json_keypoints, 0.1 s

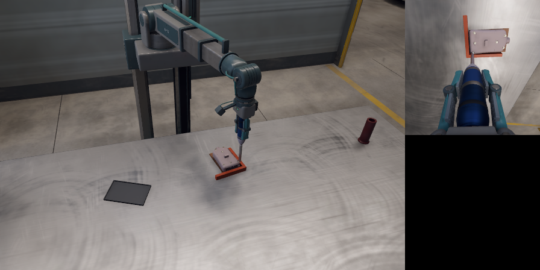R 721 177 184, -1 2 -100, -98 -17 0, 33. Base. Camera 1572 -206 888, -76 21 -62, 26 97 1
{"arm": {"points": [721.6, 174.4, 303.9, 746.9, 181.3, 183.9, 694.8, 172.2, 184.0]}, "base": [0.0, 0.0, 0.000]}

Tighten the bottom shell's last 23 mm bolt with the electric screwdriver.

{"arm": {"points": [721.1, 174.7, 295.9, 729.9, 177.3, 175.8, 709.8, 173.8, 176.0]}}
